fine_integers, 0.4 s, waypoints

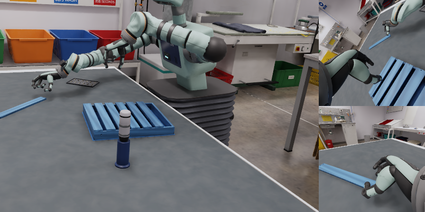R 768 -44 48, 53 46 -71, 66 -75 0, 29, tips 13 11 91, 13 68 92, 5 37 62. L 537 251 227, 0 0 -100, -91 42 0, 23, tips 13 -15 105, 13 -64 106, 5 -37 62. Base. Camera 1020 1501 567, -46 -82 -35, -88 46 9
76790,-4442,4770,-25149,-9444,-10299,2898,1266,1071,9074,1327,6800,9173,518,3658,6240,53736,25056,22705,-16876,26462,-47,2337,1281,-1456,10482,1269,-6412,10560,546,-3695,6193,0,0,0

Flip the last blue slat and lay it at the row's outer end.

76919,-4268,320,-25191,-9330,-10416,2891,1265,1070,9090,1327,6811,9177,519,3659,6249,53731,25029,22711,-16871,26463,-42,2304,1259,-1426,10478,1266,-6397,10558,547,-3696,6204,0,-21,0
